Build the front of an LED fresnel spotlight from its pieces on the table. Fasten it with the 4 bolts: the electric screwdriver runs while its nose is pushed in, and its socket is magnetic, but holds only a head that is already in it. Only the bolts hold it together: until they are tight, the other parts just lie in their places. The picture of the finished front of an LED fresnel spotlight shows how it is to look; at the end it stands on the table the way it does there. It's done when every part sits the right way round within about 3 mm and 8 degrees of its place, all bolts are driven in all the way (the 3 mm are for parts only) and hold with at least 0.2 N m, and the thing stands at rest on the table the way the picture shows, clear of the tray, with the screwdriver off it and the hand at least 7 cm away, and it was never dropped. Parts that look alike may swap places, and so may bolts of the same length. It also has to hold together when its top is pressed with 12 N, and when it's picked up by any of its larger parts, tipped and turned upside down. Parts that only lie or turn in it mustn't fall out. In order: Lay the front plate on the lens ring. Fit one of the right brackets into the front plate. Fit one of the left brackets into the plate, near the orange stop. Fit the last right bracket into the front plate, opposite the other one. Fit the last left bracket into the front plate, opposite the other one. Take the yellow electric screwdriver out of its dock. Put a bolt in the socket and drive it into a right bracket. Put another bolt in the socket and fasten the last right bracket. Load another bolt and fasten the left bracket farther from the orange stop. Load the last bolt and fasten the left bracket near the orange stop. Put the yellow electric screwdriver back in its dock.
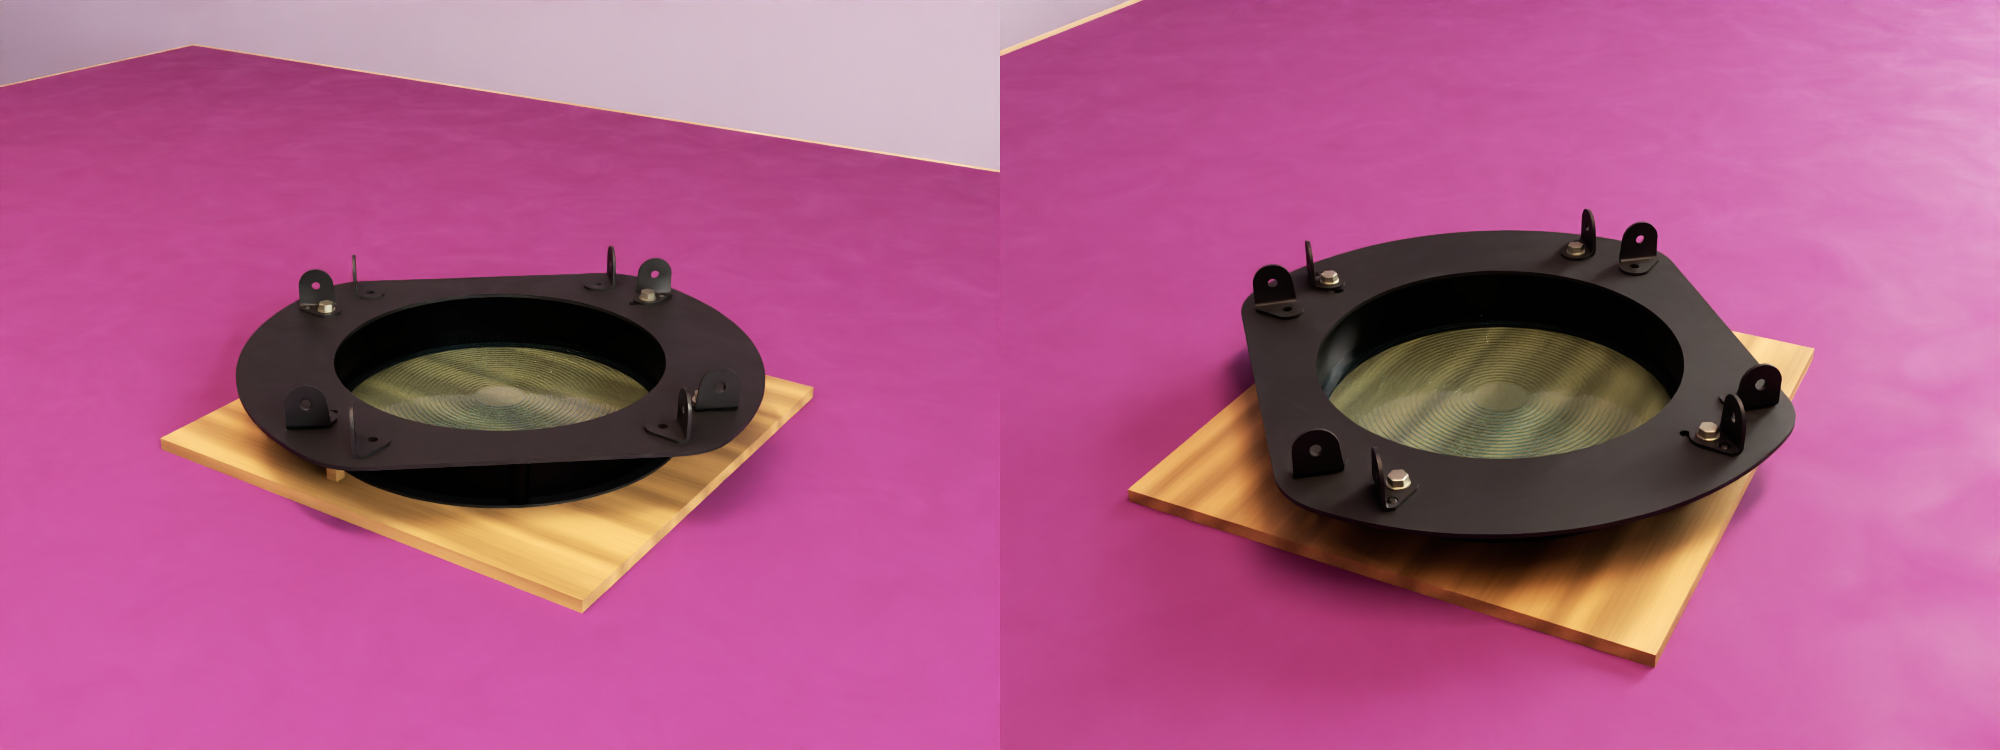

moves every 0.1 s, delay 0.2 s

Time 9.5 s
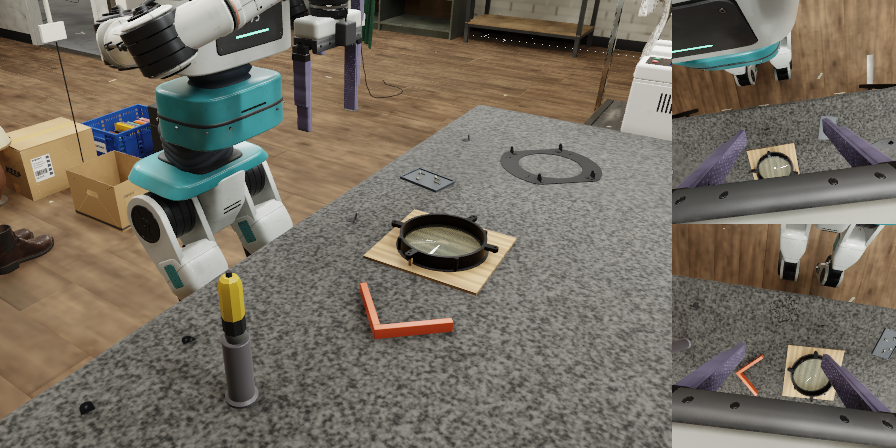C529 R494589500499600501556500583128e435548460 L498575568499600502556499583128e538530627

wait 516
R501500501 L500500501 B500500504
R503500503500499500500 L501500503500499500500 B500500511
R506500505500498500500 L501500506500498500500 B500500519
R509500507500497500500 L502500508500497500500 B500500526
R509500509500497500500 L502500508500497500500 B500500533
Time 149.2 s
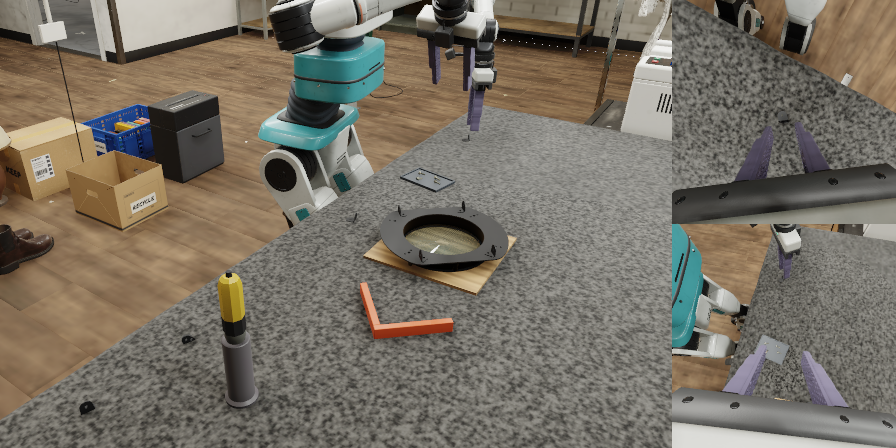C529 R562593572518588544586507450059e481553519 L595652653499600501499499600038e601565726

R502497504
hold
hold
R500500500
hold
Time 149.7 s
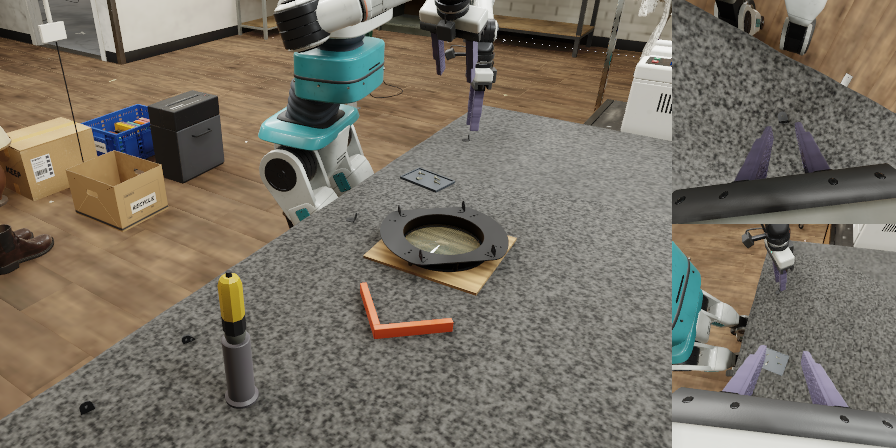C529 R564591574520586546585508447059e482553519 L594652653499600501499499600038e601565726

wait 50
L500500500500500500497
L500501500500500500508
L500503500
L500507501
L501511501e500502498
L501513501500500500497
L501514501
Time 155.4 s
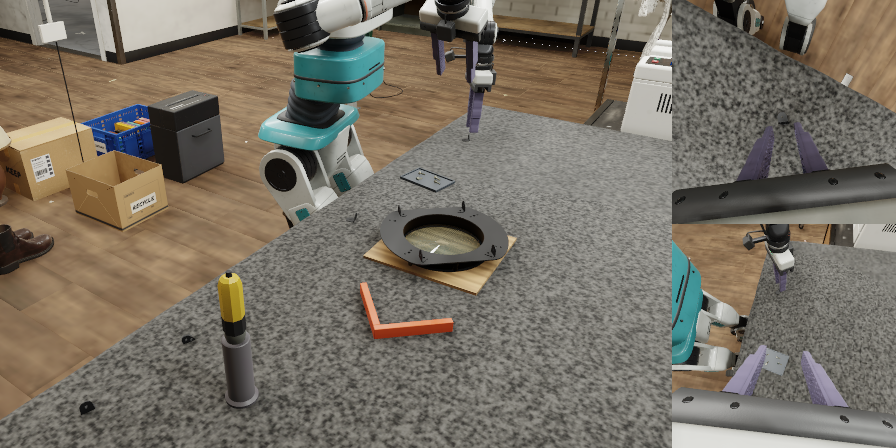C529 R564591574520586546585508447059e482553519 L595654654499600501499499600036e601566725

L500513500
L500510499500500500508
L500507498
L501504499500500500497
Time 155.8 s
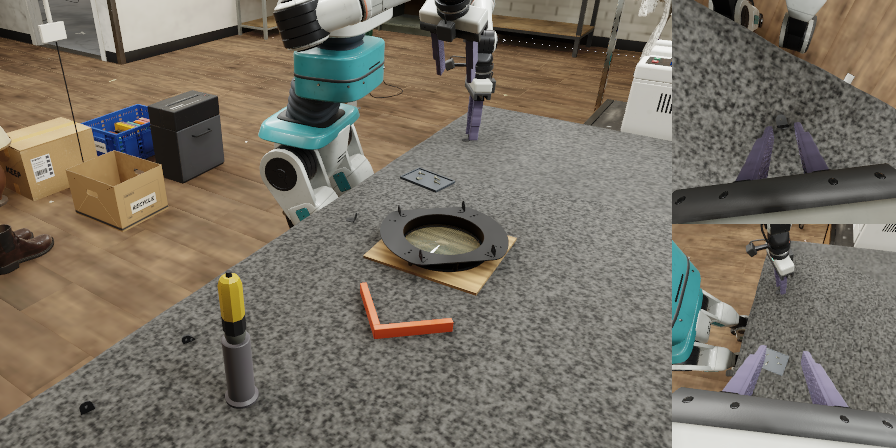C529 R564591574520586546585508448059e482553519 L595660654498600501499499600032e601568724

hold
hold
L500500500
L500500500500500500497
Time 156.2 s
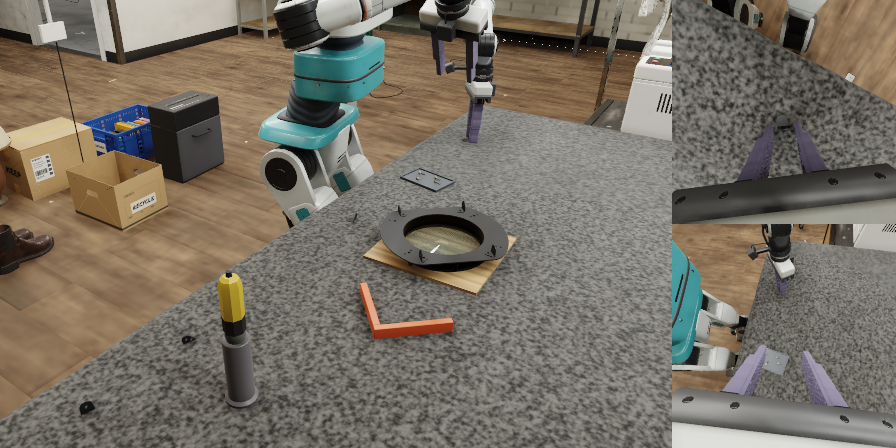C529 R564591574520586546585508447059e482553519 L595661654498600501499499600029e601569724

hold
L500500500500500500497
hold
L500500499500500500497
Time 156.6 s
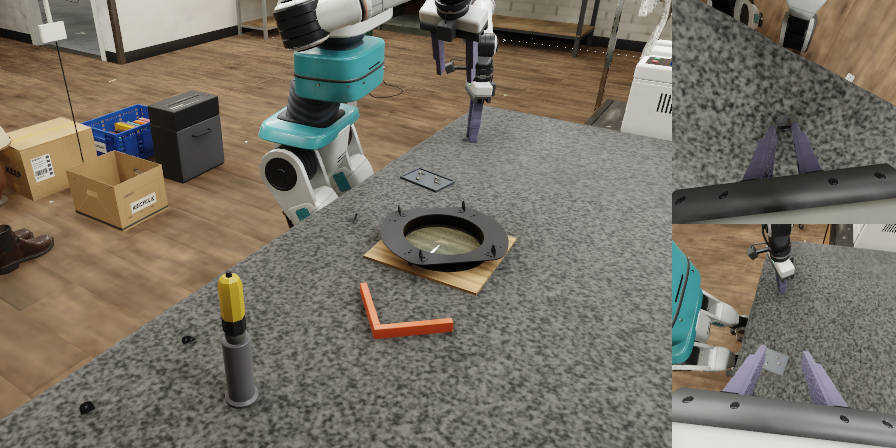C529 R564591574520586546585508447059e482553519 L595661654498600501499499600023e601569724

hold
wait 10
L500499500
L500495500
L501490499
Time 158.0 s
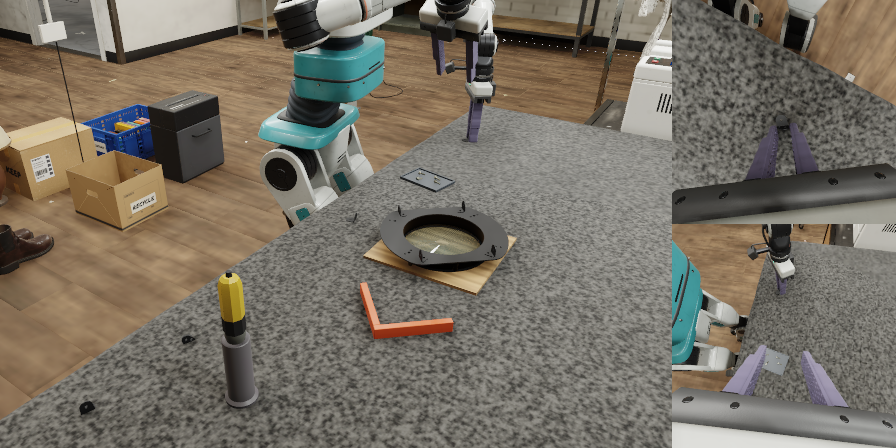C529 R564591574520586546585508447059e482553519 L595661653498600501499499600021e601569724

L500483498
L498477496499499501500
L498473492497496504500
R501501501 L496471486496492507500
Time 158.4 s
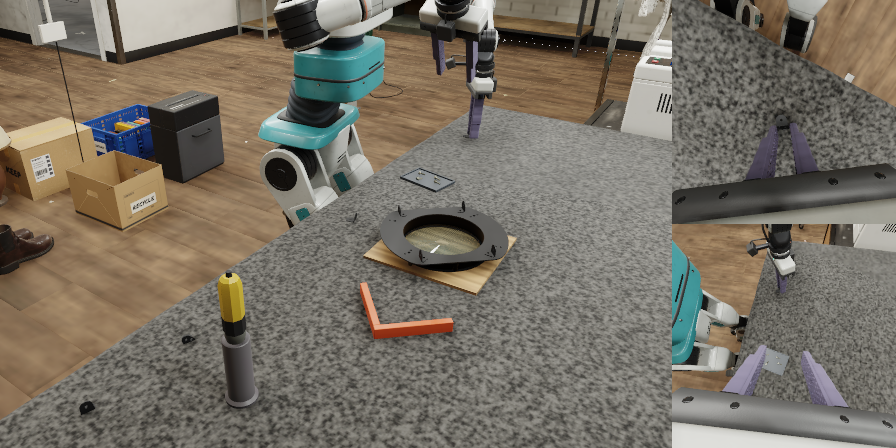C529 R564591574520586546585508447059e482553519 L595655653498600501499499600021e601566725

R502502505501501499500 L494471479494488510500
R503505511502503498478 L491473473492486514500
R505507521502506496500 L488475471490484516500
R508511530503508494468 L487475470490483518500
